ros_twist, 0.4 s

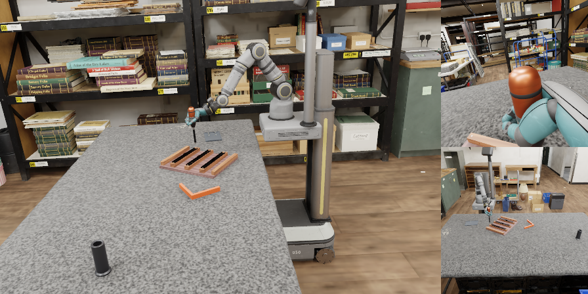R 569 223 175, 46 68 -57, 85 -52 7, 0, tips 12 27 101, 17 35 102, 4 36 101. Base. Camera 358 2042 743, 3 -93 -36, -100 -1 -6

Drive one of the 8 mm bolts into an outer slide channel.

twist: {linear: {x: 0.001, y: 0.015, z: 0.005}, angular: {x: 0.04, y: -0.04, z: -0.01}}
gripper: {position: 0.000}
thumb: {thumb_x: 0.000, thumb_y: 0.000, thumb_z: 0.000}
index: {index_x: 0.000, index_y: 0.000, index_z: 0.000}
middle: {middle_x: 0.000, middle_y: 0.000, middle_z: 0.000}
cmd_vel: {linear: {x: 0.000, y: 0.000}, angular: {z: 0.000}}
